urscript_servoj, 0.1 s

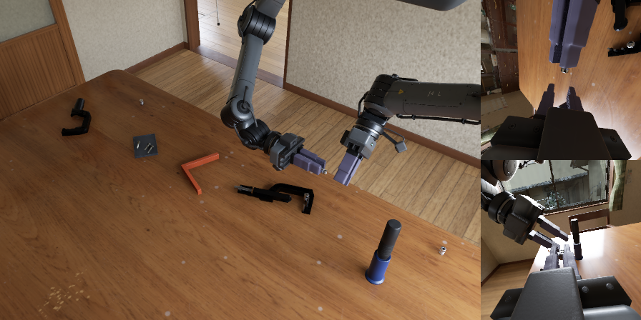R joints 13 26 -45 69 -55 40 -5, 349 -3 960, 0 100 0, 100 0 0, 13. L joints 58 20 -118 112 -50 -88 76, 345 65 954, 71 0 -71, -71 0 -71, 27. Torso joints 778. Base. Camera 1067 336 1664, -58 -48 -66, -64 77 0
servoj([0.2339, 0.4548, -0.7895, 1.2047, -0.9610, 0.6920, -0.0936]) # right
rq_move(220) # right
servoj([1.0056, 0.3539, -2.0627, 1.9551, -0.8674, -1.5286, 1.3240]) # left
rq_move(183) # left
set_torso([0.778])
set_base([0.000, 0.000, 0.0000])

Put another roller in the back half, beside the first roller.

rq_move(255) # right
servoj([1.0369, 0.3684, -2.1005, 1.9763, -0.8596, -1.5187, 1.3485]) # left
